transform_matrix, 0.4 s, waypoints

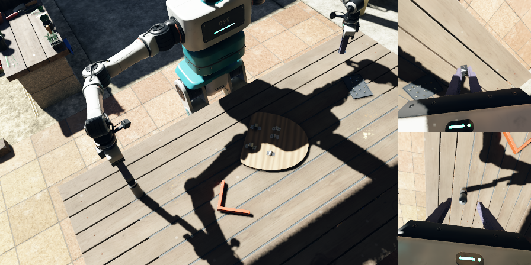R 390 -627 250, 0 0 -100, 100 -1 0, 80. L 287 612 64, 1 0 -100, -73 68 0, 19. Base. Camera 1113 -584 1287, -54 21 -81, 51 85 -12
right matrix: 0.007 1.000 -0.001 0.390 1.000 -0.007 0.002 -0.627 0.002 -0.001 -1.000 0.250; gripper: 0.080
left matrix: -0.681 -0.732 0.007 0.287 -0.732 0.681 0.004 0.612 -0.007 -0.002 -1.000 0.064; gripper: 0.019
base: 0.000 0.000 0.000

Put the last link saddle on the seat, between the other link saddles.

right matrix: 0.009 1.000 -0.002 0.390 1.000 -0.009 0.000 -0.627 0.000 -0.002 -1.000 0.250
left matrix: -0.698 -0.716 0.002 0.345 -0.716 0.698 0.006 0.466 -0.006 0.003 -1.000 0.079; gripper: 0.000
